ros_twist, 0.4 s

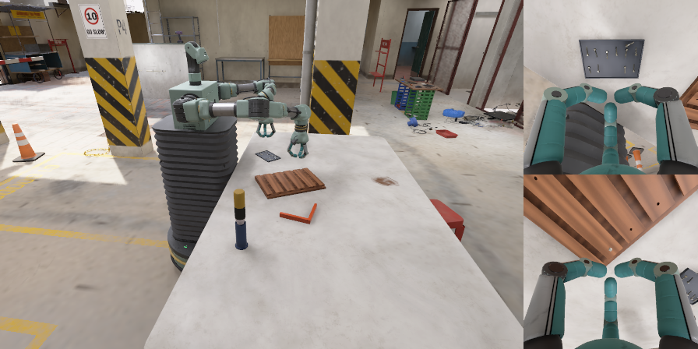R 589 -78 101, 0 0 -100, -67 75 0, 13, tips 0 -15 132, 12 7 132, -13 7 133. L 384 123 134, 0 0 -100, 95 -31 0, 12, tips 0 14 132, 13 -7 132, -12 -7 132. Base. Camera 585 -1430 702, -13 88 -47, 99 14 0

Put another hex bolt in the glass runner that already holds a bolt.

right_twist: {linear: {x: 0.000, y: 0.000, z: 0.000}, angular: {x: 0.00, y: 0.00, z: 0.00}}
right_gripper: {position: 0.013}
right_thumb: {thumb_x: 0.000, thumb_y: 0.000, thumb_z: 0.000}
right_index: {index_x: 0.000, index_y: 0.000, index_z: 0.000}
right_middle: {middle_x: 0.000, middle_y: 0.000, middle_z: 0.000}
left_twist: {linear: {x: -0.005, y: -0.016, z: -0.058}, angular: {x: -0.02, y: 0.00, z: -0.95}}
left_gripper: {position: 0.012}
left_thumb: {thumb_x: 0.000, thumb_y: 0.000, thumb_z: 0.000}
left_index: {index_x: 0.000, index_y: 0.000, index_z: 0.000}
left_middle: {middle_x: 0.000, middle_y: 0.000, middle_z: 0.000}
cmd_vel: {linear: {x: 0.000, y: 0.000}, angular: {z: 0.000}}
